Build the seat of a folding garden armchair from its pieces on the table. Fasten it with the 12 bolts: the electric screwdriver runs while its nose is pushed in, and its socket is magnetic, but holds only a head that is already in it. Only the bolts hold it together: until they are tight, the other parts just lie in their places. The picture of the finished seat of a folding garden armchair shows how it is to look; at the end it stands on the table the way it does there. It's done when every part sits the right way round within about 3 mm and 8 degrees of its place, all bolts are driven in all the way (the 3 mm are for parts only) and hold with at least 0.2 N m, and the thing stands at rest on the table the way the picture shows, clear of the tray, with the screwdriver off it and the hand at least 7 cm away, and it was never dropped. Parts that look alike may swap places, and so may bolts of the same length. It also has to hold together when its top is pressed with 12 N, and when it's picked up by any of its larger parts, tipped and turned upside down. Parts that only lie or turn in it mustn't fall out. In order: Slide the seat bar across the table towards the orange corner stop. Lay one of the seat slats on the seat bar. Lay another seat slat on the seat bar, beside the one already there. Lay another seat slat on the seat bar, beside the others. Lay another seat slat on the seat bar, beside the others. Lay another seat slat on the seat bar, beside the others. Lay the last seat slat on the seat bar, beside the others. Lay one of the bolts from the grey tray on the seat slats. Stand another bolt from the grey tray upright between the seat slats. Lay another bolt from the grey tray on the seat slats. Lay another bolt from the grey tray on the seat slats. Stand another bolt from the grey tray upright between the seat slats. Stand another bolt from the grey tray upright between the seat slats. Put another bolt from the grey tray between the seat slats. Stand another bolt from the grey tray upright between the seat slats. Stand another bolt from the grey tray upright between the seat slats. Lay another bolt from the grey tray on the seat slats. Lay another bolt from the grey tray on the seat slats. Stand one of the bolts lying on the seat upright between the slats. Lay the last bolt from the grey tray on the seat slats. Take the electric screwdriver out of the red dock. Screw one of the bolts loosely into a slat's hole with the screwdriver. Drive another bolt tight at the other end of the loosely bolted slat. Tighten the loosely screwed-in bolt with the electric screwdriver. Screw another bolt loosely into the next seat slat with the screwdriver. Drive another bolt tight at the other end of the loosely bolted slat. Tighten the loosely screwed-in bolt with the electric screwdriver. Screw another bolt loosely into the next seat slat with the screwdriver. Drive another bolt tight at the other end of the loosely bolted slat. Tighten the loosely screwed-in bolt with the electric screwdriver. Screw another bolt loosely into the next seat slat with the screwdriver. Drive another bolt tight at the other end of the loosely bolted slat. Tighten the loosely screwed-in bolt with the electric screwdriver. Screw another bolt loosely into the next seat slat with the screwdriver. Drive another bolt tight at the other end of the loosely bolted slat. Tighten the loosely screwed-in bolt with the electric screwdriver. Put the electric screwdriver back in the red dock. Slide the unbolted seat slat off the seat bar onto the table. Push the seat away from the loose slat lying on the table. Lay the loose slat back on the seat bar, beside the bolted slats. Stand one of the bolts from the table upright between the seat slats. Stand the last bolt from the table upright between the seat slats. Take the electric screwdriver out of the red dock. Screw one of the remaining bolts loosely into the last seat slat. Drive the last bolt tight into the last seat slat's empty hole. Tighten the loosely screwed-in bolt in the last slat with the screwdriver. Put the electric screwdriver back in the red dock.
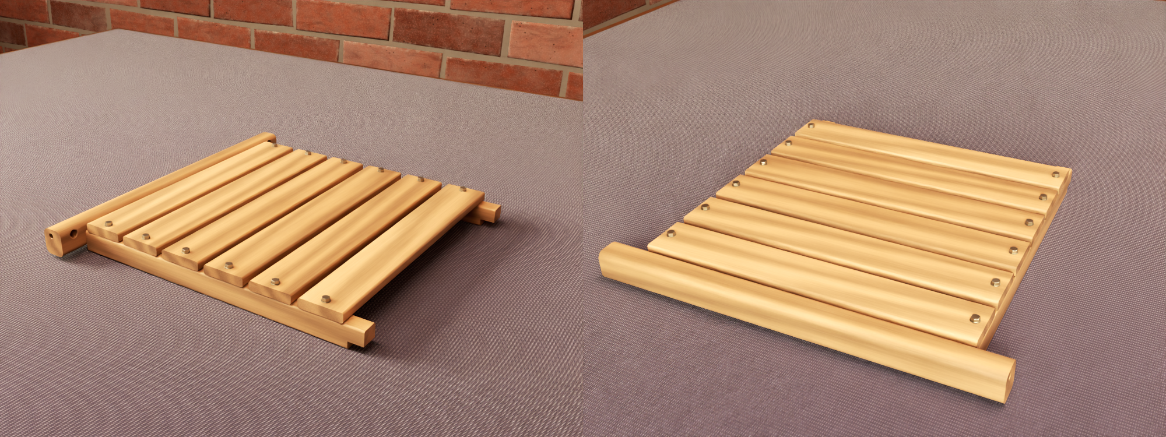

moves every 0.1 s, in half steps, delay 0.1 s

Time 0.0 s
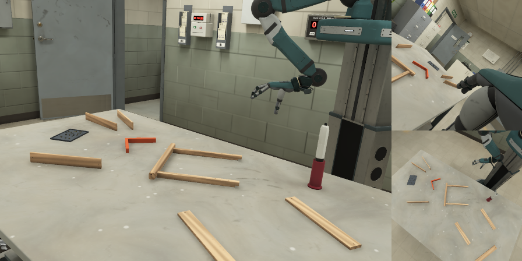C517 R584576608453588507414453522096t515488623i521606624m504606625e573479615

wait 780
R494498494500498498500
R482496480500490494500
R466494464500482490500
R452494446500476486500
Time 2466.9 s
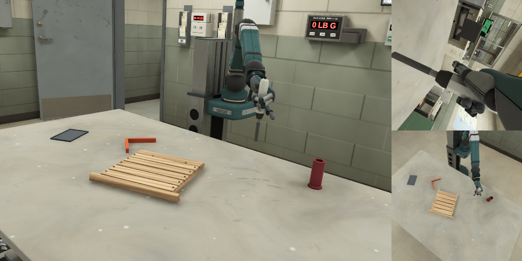C517 R548559514439537430574498433000t565596579i522535573m506536563e560501649

R398510526502516500500
R402514530502516498500
R406516534500516498500i500500492m500503492
R408520538500516498500
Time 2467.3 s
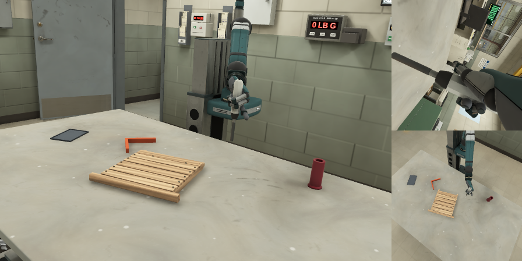C517 R528562520431538438567498425000t565596579i521534572m505535562e555500651

R410524540500516498500i500501492
R410526544500516498500i500501491
R410528546500516500500
R410526546500516500500
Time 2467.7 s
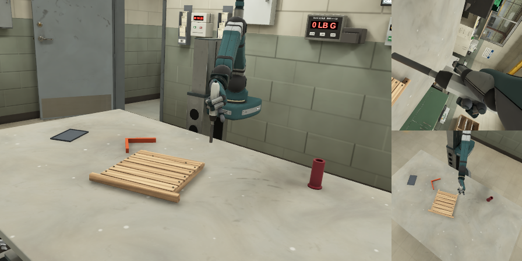C517 R512567527426538445559497419000t565596579i521533572m505535561e551500653

R410530546502516498500
R408530546500518498500
R412530546500516498500
R422528544500514500500
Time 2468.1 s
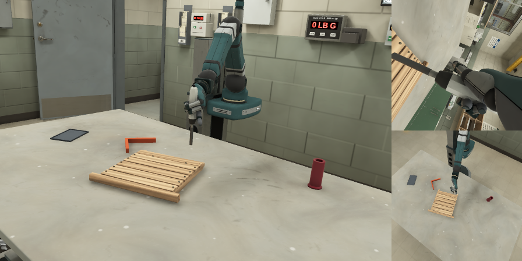C517 R491574538420538454548497412000t565596579i521533571m505535561e543501654

R438522538500512500500
R454514530500510498500
R470506518
R486502508
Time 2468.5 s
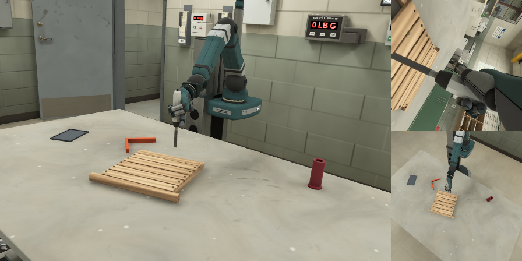C517 R480578544417539460542496409000t565596579i521533571m505535561e540501654

hold
hold
hold
hold
hold
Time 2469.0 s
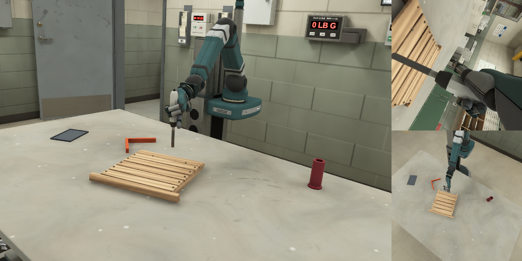C517 R478578545416539461541496409000t565596579i521533571m505535561e539501654

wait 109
R510500500
R530502494498496500500
R554506490496492500500
R570510486496488500500
R566516486498490500500
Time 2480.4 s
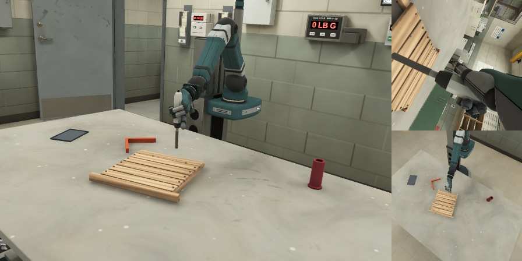C517 R485579544418538457544495410000t565596579i521533571m505534561e542501654

R542524490498492500500
R518528494
R506524498
R504514500
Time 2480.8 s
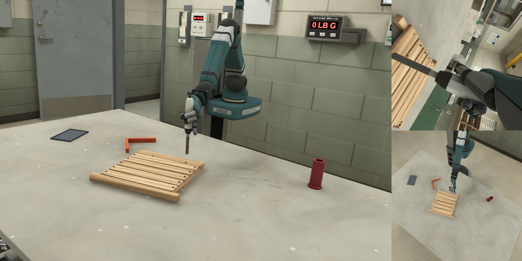C517 R492584542419537453548494412000t565596579i521533571m505534561e543502651

hold
hold
hold
hold
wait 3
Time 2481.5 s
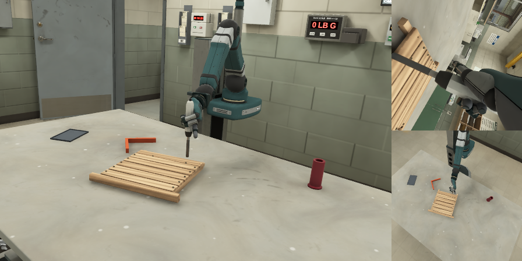C517 R493585542420537453548494413000t565596579i521533571m505534561e543503650

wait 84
R500502502
R500504502
R500506502
R502506500
R502508500
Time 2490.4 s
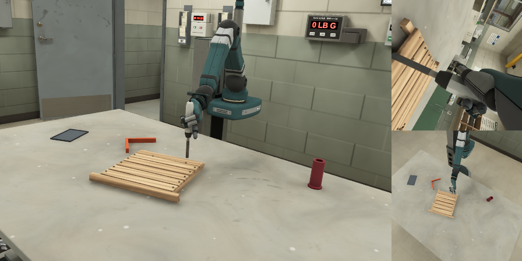C517 R493587542419537453548494412000t565596579i521533571m505534561e543504650

R500506500
R500504500
R500500498
R500498496
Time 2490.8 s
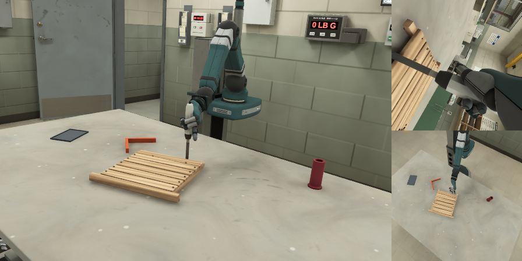C517 R493588542419537453548494412000t565596579i521533571m505534561e542504649

hold
R500498498
R500500498
R500500496
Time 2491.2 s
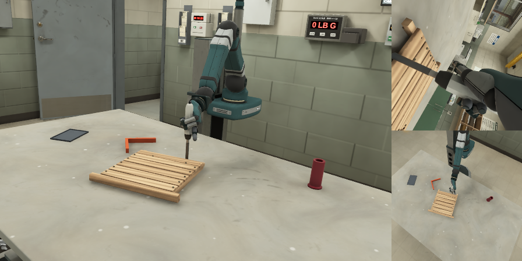C517 R492588541419537453548494412000t565596579i521533571m505534561e542505649

hold
hold
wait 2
R502500502
R502500504
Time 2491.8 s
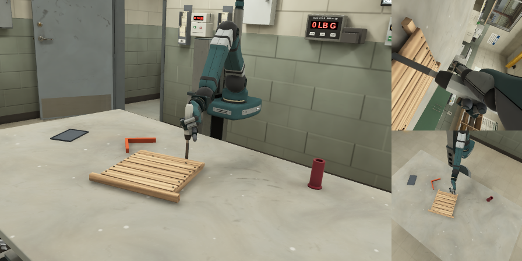C517 R492588541420537453548494413000t565596579i521533571m505534561e542505649

hold
hold
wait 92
R500498498
hold
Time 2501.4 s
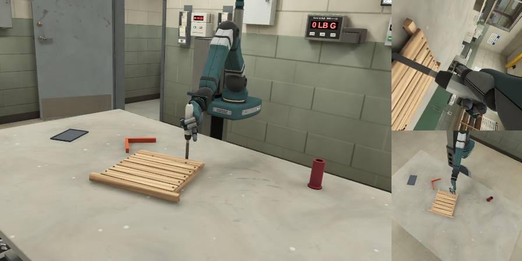C517 R492588541420537453548494412000t565596579i521533571m505534561e542505649

R500500498
hold
R500498498
hold
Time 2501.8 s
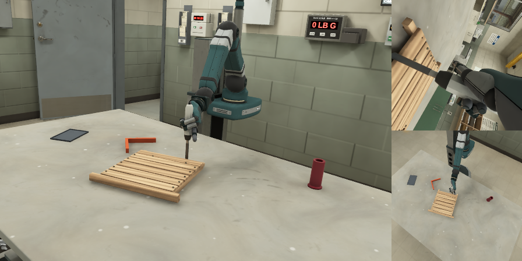C517 R492588541420537453548494412000t565596579i521533571m505534561e542505648

R500498498
hold
hold
R502498504
R502498506
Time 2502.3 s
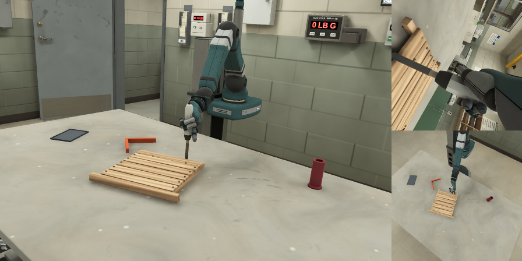C517 R492588540420537453548494412000t565596579i521533571m505534560e542505648

hold
hold
R502500500
hold
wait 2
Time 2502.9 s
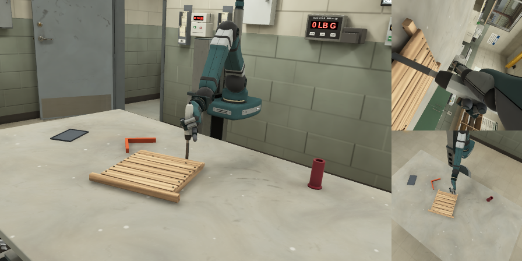C517 R493588541420537453548494413000t565596579i521533571m505534560e542505649

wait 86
R500494502
R500474502
R494458504
R472456504500504498500
R444470504502508498500
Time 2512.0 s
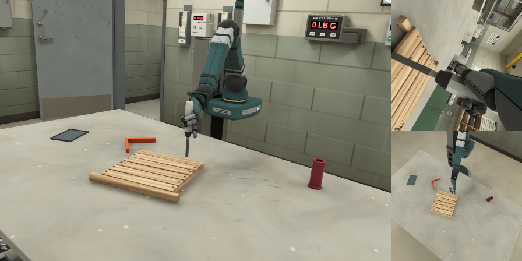C517 R492584541419536453548494412000t565596579i521533571m505534560e543503651

R422482504502512500500
R412492506500514500500
R408496506500514498500
R412498506500514498500
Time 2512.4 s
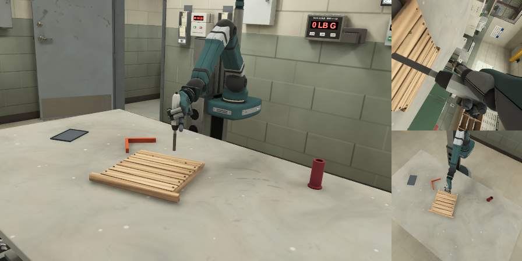C517 R478580542416537460541494409000t565596579i521533571m505534560e538504652

R424500504500510500500
R442506504500508500500
R468510502
R490510500
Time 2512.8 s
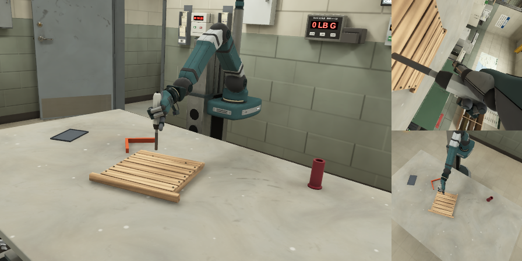C517 R462580543413537467534494406000t565596579i521533571m505534560e532508650

R500506500
R500506500
R500506502
R500504502
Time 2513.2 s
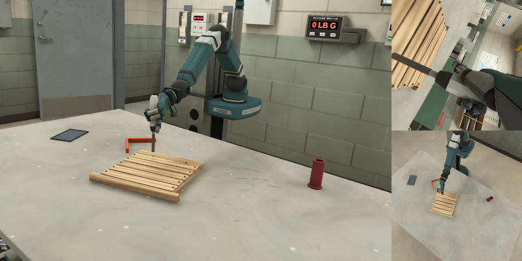C517 R460583543413537467533494406000t565596579i521533571m505534560e531510649

hold
hold
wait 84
R502500500
R502502500
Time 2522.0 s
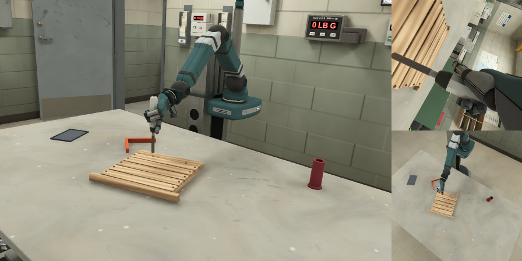C517 R460583543413537467533494406000t565596579i521533571m505534560e531510649

R502504500
R500504500
R500504500
R500502500
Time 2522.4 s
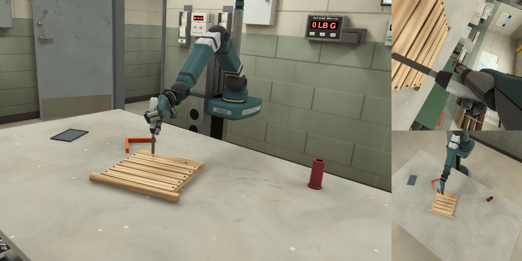C517 R460584543413537467533494406000t565596579i521533571m505534560e531510648

R500504500
R500504498
R502504498
R502504500
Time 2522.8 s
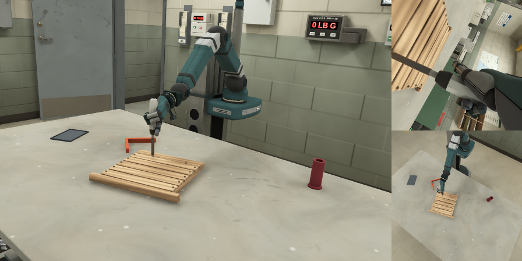C517 R460585543413537467533494406000t565596579i521533571m505534560e530511648

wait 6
R500500500
hold
R500502500
hold
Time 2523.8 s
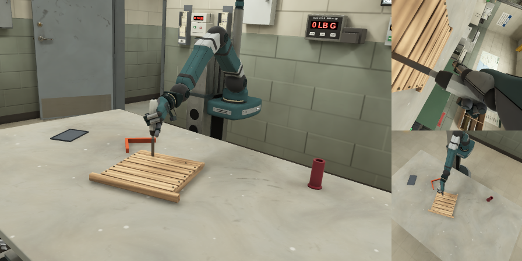C517 R460586543413537467533494406000t565596579i521533571m505534560e530511648

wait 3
R500500502500500500500
hold
R502502500
R500504500
R498510498
hold
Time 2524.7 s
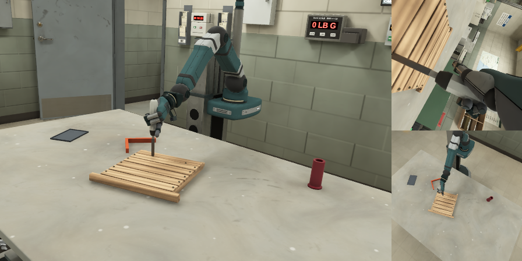C517 R460586543413537467533494406000t565596579i521533571m505534560e530511647

R500504500
R500498504i501501492
hold
hold
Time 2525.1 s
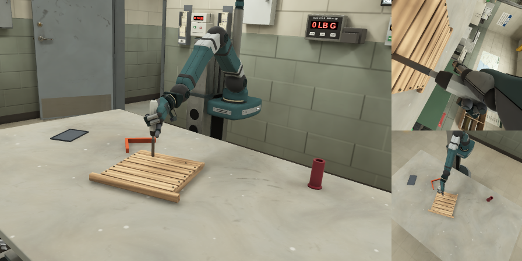C517 R460587543413538467533494406000t565596579i521533571m505534560e530511647

hold
hold
hold
hold
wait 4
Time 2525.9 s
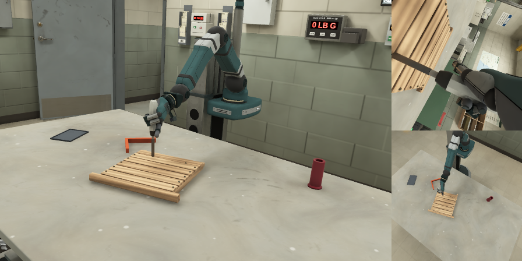C517 R460587543413537467533494406000t565596579i522533571m505534560e530511648

hold
hold
hold
hold
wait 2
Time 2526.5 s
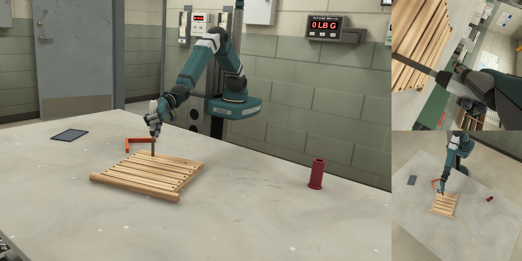C517 R460587543413537467533494406000t565596579i522533571m505534560e530511647

hold
hold
hold
hold
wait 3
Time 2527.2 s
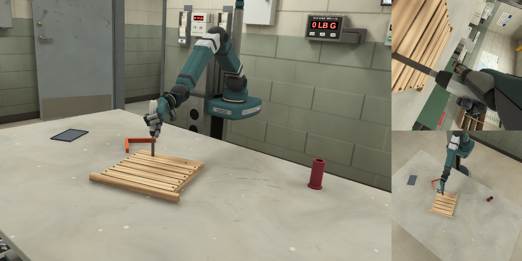C517 R460587543413537467533494406000t565596579i522533571m505534560e530511647

hold
hold
hold
hold
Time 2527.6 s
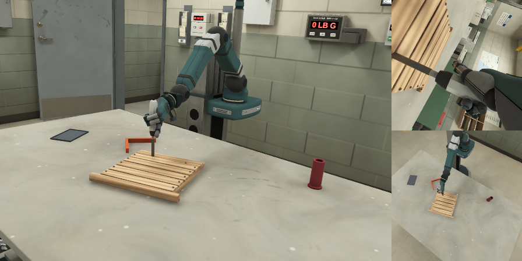C517 R460587543413537467533494406000t565596579i522533571m505534560e530511647

hold
hold
hold
hold
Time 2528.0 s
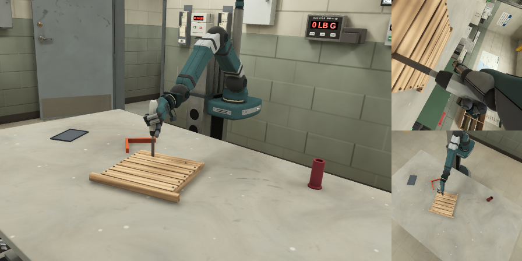C517 R460587543413537467533494406000t565596579i522533571m505534560e530511647

hold
hold
hold
hold
